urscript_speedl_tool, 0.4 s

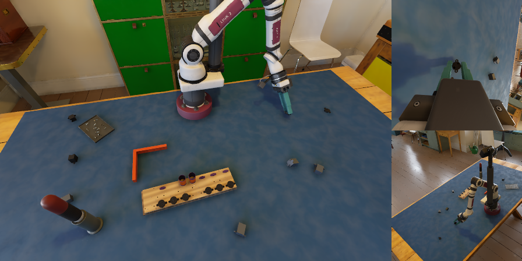R 392 574 585, 36 77 -52, 2 -56 -83, 22. Camera 614, -2 77 64, 100 3 0

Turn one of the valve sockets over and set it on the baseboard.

speedl(in_tool([-0.019, 0.016, 0.002, -0.08, -0.22, -0.67]), a=5)
rq_move(187)
